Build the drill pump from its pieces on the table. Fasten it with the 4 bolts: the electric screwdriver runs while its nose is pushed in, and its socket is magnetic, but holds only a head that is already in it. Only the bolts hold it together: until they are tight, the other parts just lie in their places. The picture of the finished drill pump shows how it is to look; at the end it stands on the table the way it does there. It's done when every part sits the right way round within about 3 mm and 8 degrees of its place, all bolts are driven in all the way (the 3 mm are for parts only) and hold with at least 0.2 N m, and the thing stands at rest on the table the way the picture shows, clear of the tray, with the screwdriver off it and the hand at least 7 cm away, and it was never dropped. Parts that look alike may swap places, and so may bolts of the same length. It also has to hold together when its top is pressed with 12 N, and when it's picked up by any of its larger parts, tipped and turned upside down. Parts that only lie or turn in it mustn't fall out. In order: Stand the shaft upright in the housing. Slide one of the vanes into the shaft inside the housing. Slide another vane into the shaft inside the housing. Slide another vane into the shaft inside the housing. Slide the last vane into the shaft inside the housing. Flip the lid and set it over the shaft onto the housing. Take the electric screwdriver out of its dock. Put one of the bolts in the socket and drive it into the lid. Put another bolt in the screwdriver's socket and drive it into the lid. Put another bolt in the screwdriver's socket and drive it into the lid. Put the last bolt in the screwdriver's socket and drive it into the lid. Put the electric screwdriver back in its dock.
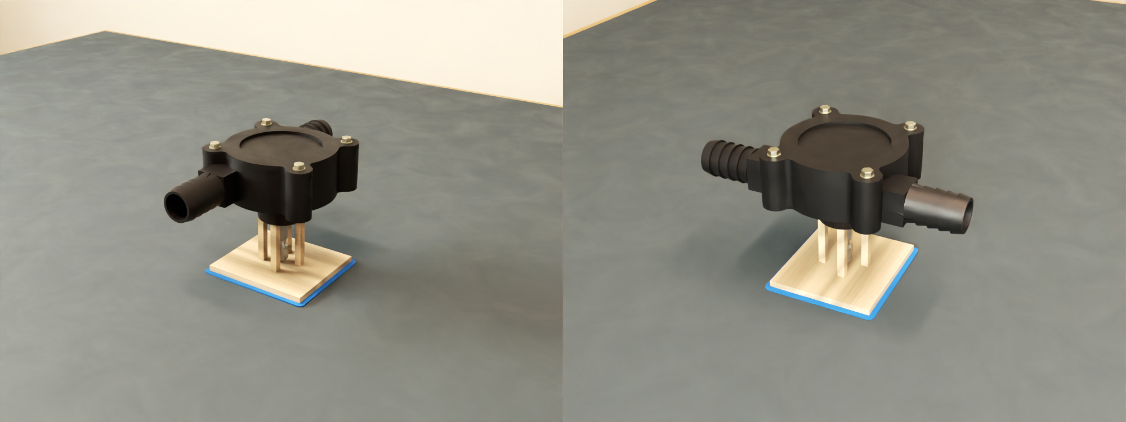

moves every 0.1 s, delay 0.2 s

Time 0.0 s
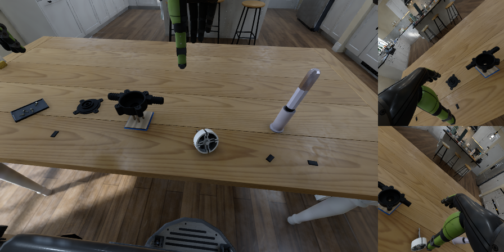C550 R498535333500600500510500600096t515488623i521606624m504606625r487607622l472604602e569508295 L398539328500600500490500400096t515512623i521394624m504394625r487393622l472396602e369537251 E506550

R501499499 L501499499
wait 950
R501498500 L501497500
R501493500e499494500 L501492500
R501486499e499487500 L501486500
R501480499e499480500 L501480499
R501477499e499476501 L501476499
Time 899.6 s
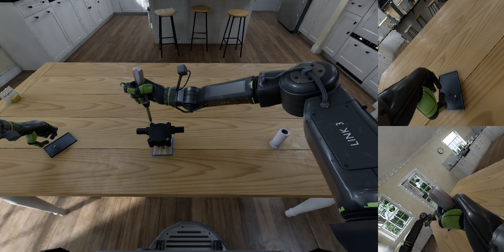C550 R447576345414499449449495586000t535565601i520540566m505539567r491533562l478532559e561549315 L351637342498600495473495404002t518466606i518440608m506456574r491460566l479461559e378588256 E500550

hold
hold
Ri501505490
Rr499511493
hold
Rm500507488
hold
Rt499502499
hold
Rl500508492
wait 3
Rm501507488
hold
hold
Rr499510492
Rt499503499
hold
hold
Rm500507489
Rl500508491
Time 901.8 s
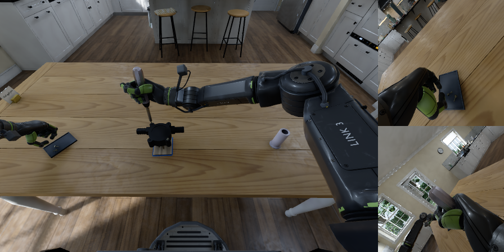C550 R447576345414499449449495586000t535565603i520540566m505539567r491533562l478532559e561549315 L351637342498600495473495404002t518466606i518440608m506456574r491460566l479461559e378588256 E500550

hold
hold
hold
Rm499506488
hold
Rt499503497
hold
hold
hold
hold
Rm500506488
hold
Rt499503499
hold
hold
hold
Rm501506488
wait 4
Rm500506488
hold
hold
Rl501508491
Rt499503497r499511493
hold
hold
hold
Ri500505490
R501500496501500499500
R502502495t499503499m499506487
R502503496
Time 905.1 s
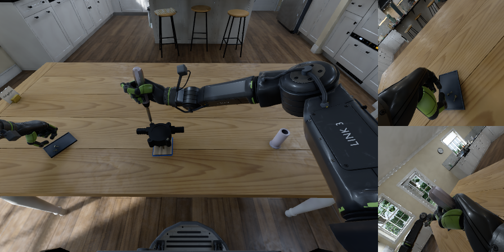C550 R447577344414500449449495586000t535566601i520540566m506539567r491534562l478532559e561549315 L351637342498600495473495404002t518466606i518440608m506456574r491460566l479461559e378588256 E500550

R502502498
R501501498t499503498
R501500498
R501500498r499510492
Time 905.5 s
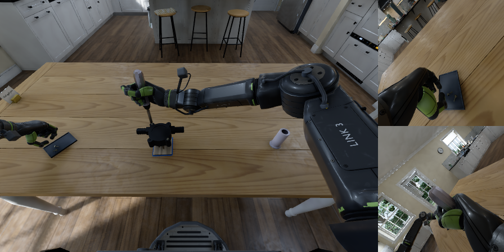C550 R448578344414500449449495586000t535565602i520540566m505539567r491534562l478532559e562550315 L351637342498600495473495404002t518466606i518440608m506456574r491460566l479461559e378588256 E500550

Ri501505490m500506487l500508492
R501499499
R501499499
R500499499
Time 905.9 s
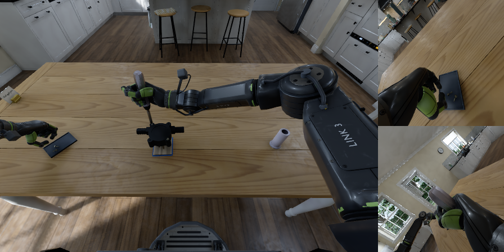C550 R448579344414500449449495586000t535565602i520540566m505539567r491533562l478532559e561550315 L351637342498600495473495404002t518466606i518440608m506456574r491460566l479461559e378588256 E500550

R500500498
hold
R502499497m501506488
R503499498
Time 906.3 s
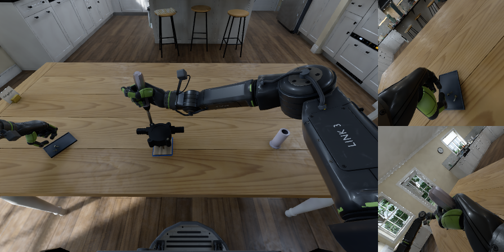C550 R447579344414500449449495586000t535565602i520540566m505539567r491533562l478532559e561551315 L351637342498600495473495404002t518466606i518440608m506456574r491460566l479461559e378588256 E500550

R504499500
R502500501t499502498
R500500502l500508491
R498500500
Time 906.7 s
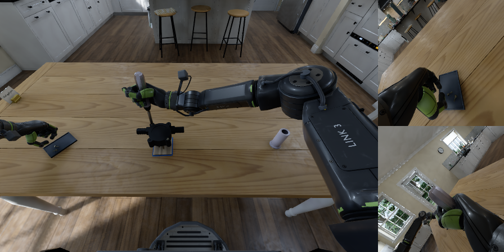C550 R448580344414500449449495586000t535565602i520540566m506539567r491533562l478532559e561551315 L351637342498600495473495404002t518466606i518440608m506456574r491460566l479461559e378588256 E500550

R498499497
R501499496501500499500m500506488
R503499496
R504499498r498511493
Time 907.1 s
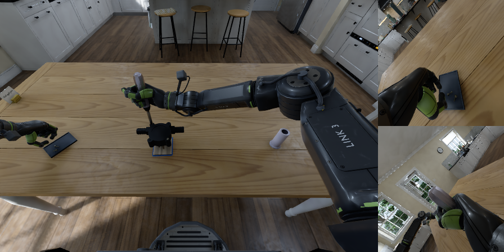C550 R447580344414501449449495586000t534565601i520540566m506539567r491533562l478532559e561551315 L351637342498600495473495404002t518466606i518440608m506456574r491460566l479461559e378588256 E500550

R504499500
R502499501t500503499
R500500501
hold
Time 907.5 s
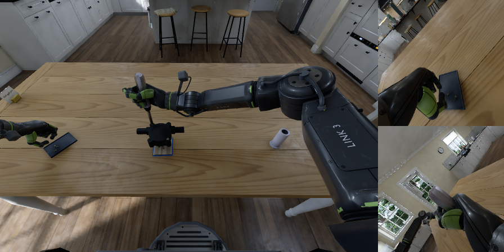C550 R448580344414500449449494586000t535565601i520540566m506539567r490534562l478532559e561551315 L351637343498600495473495404002t518466606i518440608m506456574r491460566l479461559e378588257 E500550

R501499499m499506488
hold
hold
R502499498t499503498r499511492
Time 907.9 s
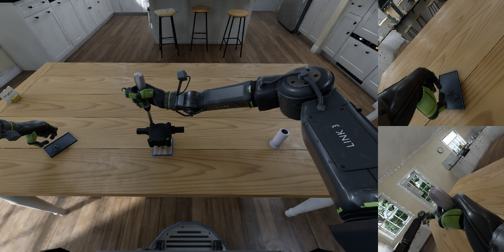C550 R447580344414501449449495586000t535565602i520540566m505539567r490534562l478532559e561551315 L351637343498600495473495404002t518466606i518440608m506456574r491460566l479461559e379588257 E500550

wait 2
Rm500506488
Ri501505490e510526498
hold
R503500500
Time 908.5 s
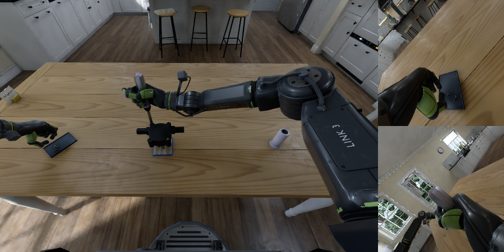C550 R447579343414501449449494586000t535565602i520540566m505539567r490533562l478532559e563554315 L351636343498600495473495404002t518466606i518440608m506456574r491460566l479461559e378588256 E500550

R501501499
Rr499511492
R502502500
R502502499
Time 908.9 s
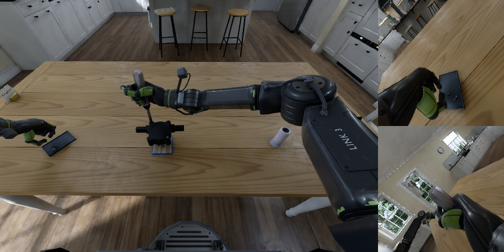C550 R447578344414501449449494586000t535565602i520540566m505539567r491534562l478532559e564556315 L351635343498600495473495404002t518466606i518440608m506456574r491460566l479461559e378587257 E500550

R502503499m501506488
hold
hold
Rl501508491
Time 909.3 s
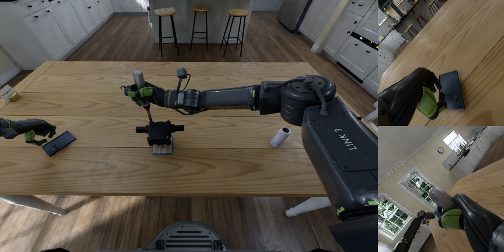C550 R447578344414501449449494586000t535565602i520540566m506539567r491534562l478532559e564556315 L351635343498600495473495404002t518466606i518440608m506456574r491460566l479461559e378587257 E500550

R502503500m500506488
hold
hold
hold
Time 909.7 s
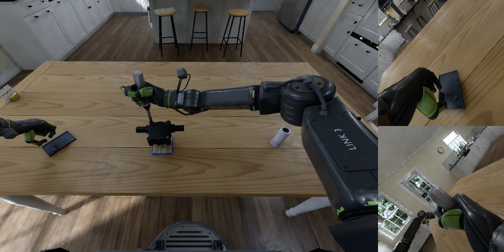C550 R447579344414501449449494586000t535565602i520540566m506539567r491534562l478532559e564556315 L351635343498600495473495404002t518466606i518440608m506456574r491460566l479461559e378587257 E500550

R502503500t498503498l500508491
hold
Rm499506488
hold
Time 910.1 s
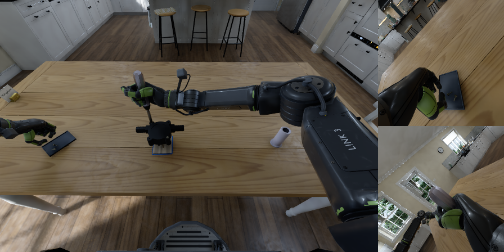C550 R447579344414501449449494586000t534565602i520540566m506539567r491534562l478532559e564556315 L351635343498600495473495404002t518466606i518440608m506456574r491460566l479461559e378587257 E500550

R502503500
hold
hold
hold
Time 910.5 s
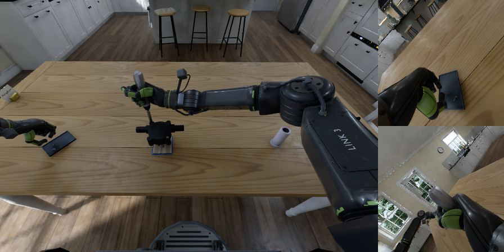C550 R447579344414501449449495586000t534565602i520540566m505539567r491534562l478532559e564556315 L351635343498600495473495404002t518466606i518440608m506456574r491460566l479461559e378587257 E500550

R502503500
hold
hold
R502503499t499503497
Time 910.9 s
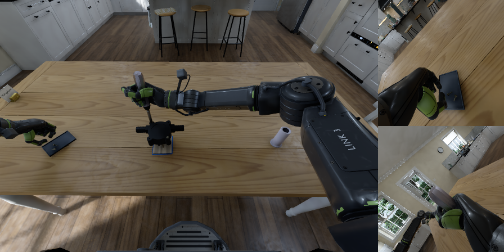C550 R447579344414501449449495586000t534565602i520540566m505539567r491534562l478532559e564556315 L351635343498600495473495404002t518466606i518440608m506456574r491460566l479461559e378587257 E500550

Rm500506488
hold
R502503500
Rt499503499
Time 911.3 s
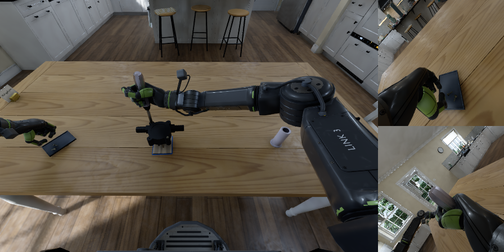C550 R447579344414501449449494586000t534566601i520540566m505539567r491534562l478532559e564556315 L351635343498600495473495404002t518466606i518440608m506456574r491460566l479461559e378587257 E500550

Ri500505490
Rr499511493
R502503500
hold
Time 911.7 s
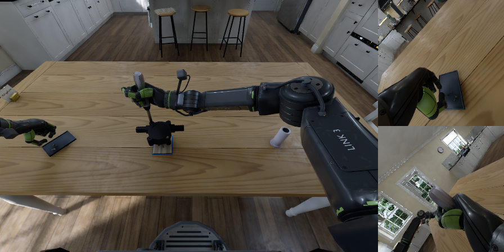C550 R447580344414501449449495586000t534565602i520540566m505539567r491534562l478532559e564557315 L351635343498600495473495404002t518466606i518440608m506456574r491460566l479461559e378587257 E500550

hold
Rt500503498
R502503499
hold
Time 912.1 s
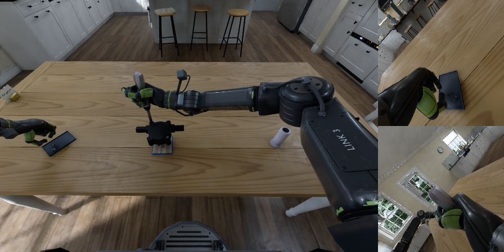C550 R447580344414501449449495586000t535565602i520540566m505539567r491534562l478532559e564557315 L351635343498600495473495404002t518466606i518440608m506456574r491460566l479461559e378587257 E500550

Rl500508492
Ri501505490
hold
hold
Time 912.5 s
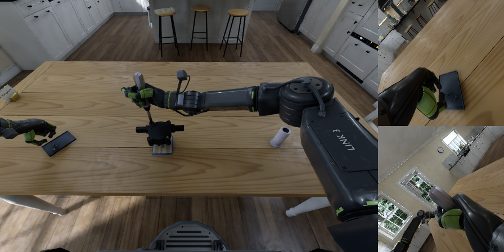C550 R447580344414501449449494586000t535565602i520540566m505539567r491534562l478532559e564557315 L351635343498600495473495404002t518466606i518440608m506456574r491460566l479461559e378587257 E500550

Rt499503498
R502502500e503515498
R502503500r498510492
hold
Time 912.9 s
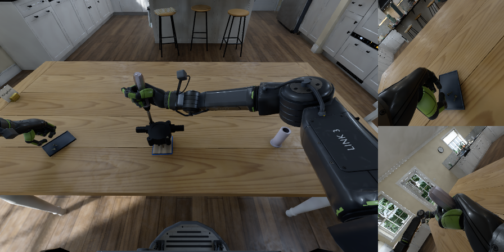C550 R447581344414502449449494586000t535565602i520540566m505539567r491534562l478532559e564559315 L351635343498600495473495404002t518466606i518440608m506456574r491460566l479461559e378587257 E500550

Rm501506488l500508491
L501498499
hold
hold
Rr499511492
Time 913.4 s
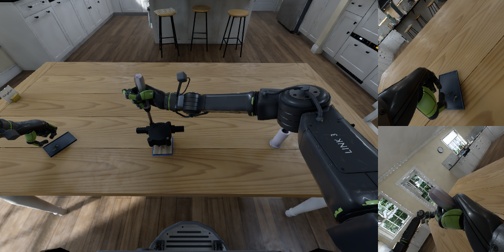C550 R447581344414501449449495586000t535565602i520540566m505539567r491533562l478532559e565561315 L351636343498600495473495404002t518466606i518440608m506456574r491460566l479461559e378588257 E500550

Rm500506488
hold
hold
hold
Rm499506488
hold
hold
hold
hold
Rt498503498
hold
hold
hold
hold
Rm500506488r499511493
hold
Rt499502499
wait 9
Rr499510492
hold
Rt500503498
hold
Rm501507488
hold
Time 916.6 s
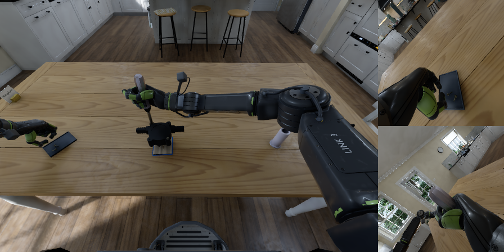C550 R447581344414501449449495586000t535565602i520540566m505539567r491533562l478532559e565561315 L351636343498600495473495404002t518466606i518440608m506456574r491460566l479461559e378588257 E500550

Rt499503498
hold
hold
Rm500506488
hold
hold
Rm499506488
hold
hold
Rl500508490
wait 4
Rr498511493
hold
hold
Rl501508491
Ri500505490
Rm500507488
hold
hold
Rl500508491
hold
Rr499511493
Ri501505490
hold
hold
hold
Rr499511492
hold
hold
Rl500508492
hold
hold
Rt498503498
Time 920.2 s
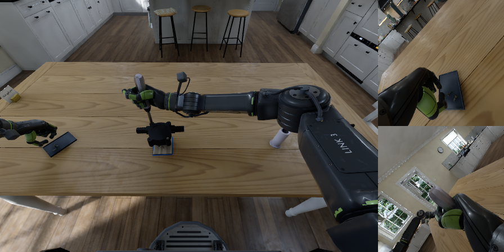C550 R447581344414501449449494586000t535565602i520540566m505539567r491534562l478532559e565561315 L351636343498600495473495404002t518466606i518440608m506456574r491460566l479461559e378588257 E500550

hold
hold
hold
hold
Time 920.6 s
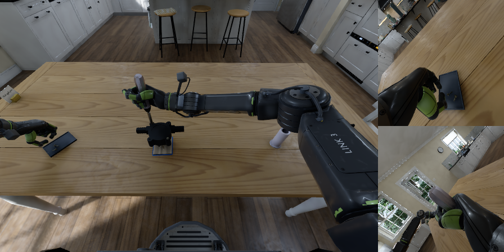C550 R447581344414501449449495586000t534565602i520540566m505539567r491534562l478532559e565561315 L351636343498600495473495404002t518466606i518440608m506456574r491460566l479461559e378588257 E500550

Rt499503498
Rm501507488
hold
hold
hold
hold
Rm500506488
hold
hold
Rm499507488
hold
Rt500503498
hold
Rl501508491
hold
Rt499503499
Rl500508491
hold
hold
hold
hold
hold
Rm500506488
Rt499504497
hold
hold
hold
hold
hold
Rt499503498
hold
hold
Rr498511493
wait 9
Rr499510492
Rl500508491
Rm501507489
hold
hold
hold
Rm500505489
hold
hold
hold
hold
Rm499505488
hold
hold
hold
hold
Rr499511493
hold
hold
Rm500505488
hold
Rt498503498
hold
hold
hold
hold
hold
hold
hold
Rr499510492
hold
Rt499503498
hold
hold
hold
hold
hold
hold
hold
hold
Rt500502498m501505488
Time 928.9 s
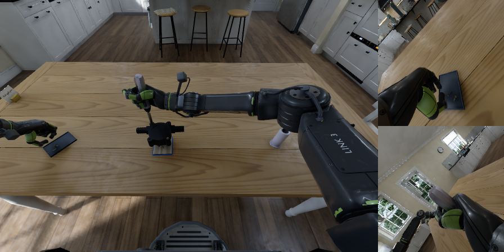C550 R447581344414501449449494586000t535565601i520540566m506539567r491533562l478532559e565561315 L351636343498600495473495404002t518466606i518440608m506456574r491460566l479461559e378588257 E500550

hold
hold
Rm500505488
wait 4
R502499499
R502495499
R502492498
R502489498m499505488
R501480497500500501500t499503499
